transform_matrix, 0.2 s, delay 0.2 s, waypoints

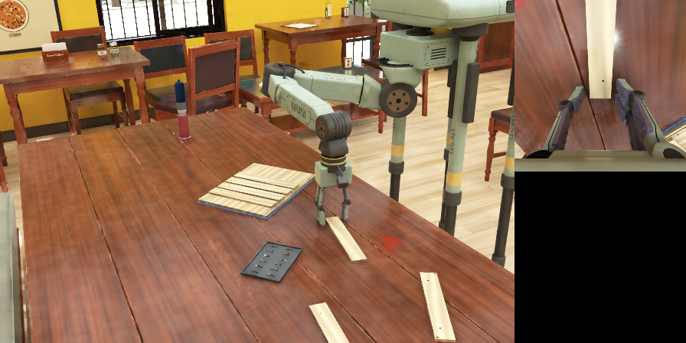R 567 201 19, 0 1 -100, 97 -23 0, 52. Base. Camera 1222 1294 690, -35 -85 -39, -92 40 -5
matrix: 0.228 0.974 0.002 0.567 0.974 -0.228 0.005 0.201 0.006 0.001 -1.000 0.019; gripper: 0.052
base: 0.000 0.000 0.000

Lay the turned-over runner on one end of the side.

matrix: 0.227 0.974 -0.002 0.571 0.974 -0.227 0.002 0.214 0.001 -0.002 -1.000 0.048
base: 0.000 0.000 -0.001
